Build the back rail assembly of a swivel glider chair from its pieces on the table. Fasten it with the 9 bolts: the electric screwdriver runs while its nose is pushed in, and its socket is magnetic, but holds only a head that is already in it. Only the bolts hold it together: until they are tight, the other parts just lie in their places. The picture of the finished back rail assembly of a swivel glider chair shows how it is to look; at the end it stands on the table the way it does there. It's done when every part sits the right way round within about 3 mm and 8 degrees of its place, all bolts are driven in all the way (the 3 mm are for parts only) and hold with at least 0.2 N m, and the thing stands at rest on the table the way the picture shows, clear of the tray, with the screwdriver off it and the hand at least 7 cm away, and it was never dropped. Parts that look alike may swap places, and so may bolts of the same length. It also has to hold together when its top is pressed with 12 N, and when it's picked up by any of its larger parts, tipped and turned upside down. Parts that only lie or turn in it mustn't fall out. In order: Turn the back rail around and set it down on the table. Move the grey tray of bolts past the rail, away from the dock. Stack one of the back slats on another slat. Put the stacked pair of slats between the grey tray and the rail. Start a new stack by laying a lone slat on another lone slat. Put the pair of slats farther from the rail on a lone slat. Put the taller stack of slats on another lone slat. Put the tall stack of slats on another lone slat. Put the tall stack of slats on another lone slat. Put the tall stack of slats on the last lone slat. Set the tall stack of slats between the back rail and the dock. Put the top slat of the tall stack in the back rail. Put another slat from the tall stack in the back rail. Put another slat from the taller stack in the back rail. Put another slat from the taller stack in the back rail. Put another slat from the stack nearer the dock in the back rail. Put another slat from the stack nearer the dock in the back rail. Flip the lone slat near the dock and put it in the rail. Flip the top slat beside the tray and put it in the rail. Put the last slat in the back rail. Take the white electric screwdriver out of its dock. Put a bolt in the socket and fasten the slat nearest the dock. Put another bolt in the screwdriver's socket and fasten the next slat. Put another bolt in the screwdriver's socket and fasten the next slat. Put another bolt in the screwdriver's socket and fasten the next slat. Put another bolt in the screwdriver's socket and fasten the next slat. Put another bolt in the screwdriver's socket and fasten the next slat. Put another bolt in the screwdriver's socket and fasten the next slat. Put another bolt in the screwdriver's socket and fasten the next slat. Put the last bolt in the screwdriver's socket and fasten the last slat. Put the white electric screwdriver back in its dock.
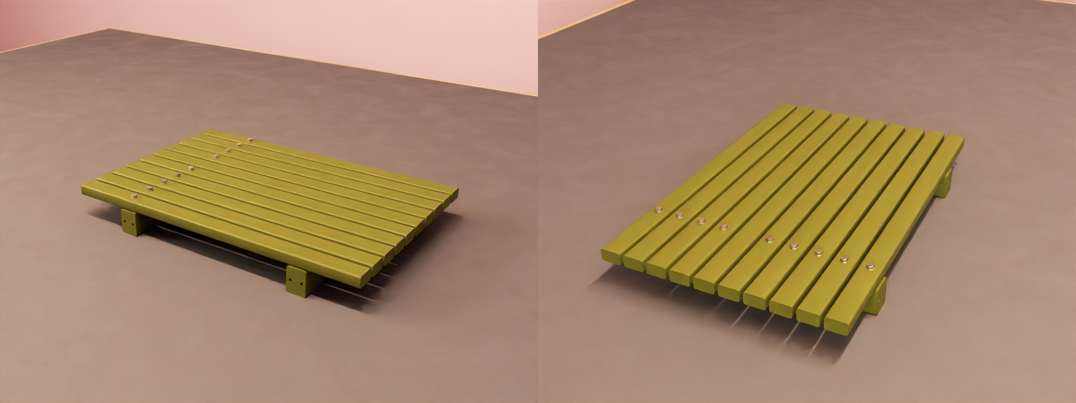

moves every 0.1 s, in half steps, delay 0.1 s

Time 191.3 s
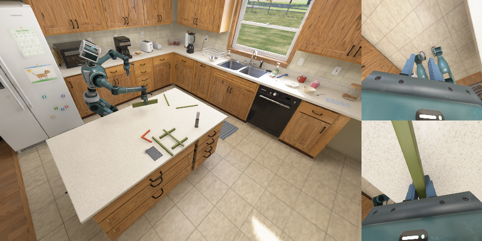C539 R407777661499600501540502409017e340715626 L334733767500600501493501400034e277679816

R476472597500494500500
R478472593501494502500
R479472595501492502500
R479472595500492500500e527490543
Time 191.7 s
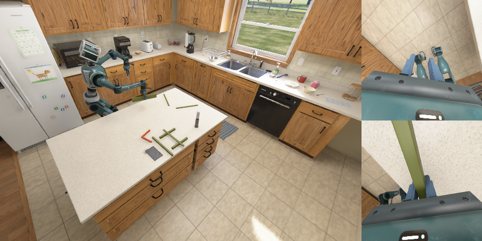C539 R403772680499600501544502410017e344714632 L334733768500600501493501400034e277679816

R478474601502494499500 Le499502498
R477474599502494499500e527490553
R478472593500494500500 Le499506498
R480472581500494500500e522482550
